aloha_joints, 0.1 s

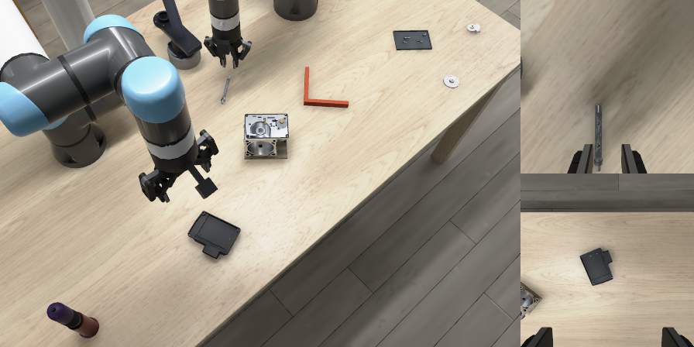R joints -6 -3 86 83 90 -6, 540 -336 396, 0 1 -100, 0 -100 -1, 85. L joints 53 -6 134 128 91 3, 175 45 109, 2 0 -100, 77 64 1, 25. Camera 916 -481 1163, -34 30 -89, 66 75 0
[0.931, -0.107, 2.333, 2.242, 1.582, 0.049, 0.29, -0.108, -0.048, 1.495, 1.447, 1.570, -0.108, 1.00]

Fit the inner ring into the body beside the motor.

[0.954, -0.078, 2.375, 2.309, 1.580, 0.059, 0.29, -0.107, -0.048, 1.495, 1.448, 1.571, -0.107, 1.00]
